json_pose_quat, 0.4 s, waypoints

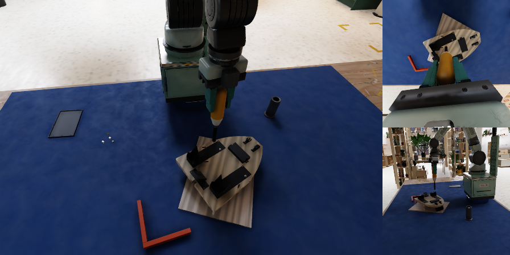R 373 6 284, 5 1 -100, -19 98 1, 35. Camera 740 -129 633, -65 12 -75, 16 99 2
{"arm": {"position": [0.373, 0.006, 0.284], "rotation": [0.024, -0.097, 0.995, 0.005], "gripper": 0.035}}

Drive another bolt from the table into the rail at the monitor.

{"arm": {"position": [0.351, 0.077, 0.251], "rotation": [0.029, -0.198, 0.980, 0.009], "gripper": 0.000}}
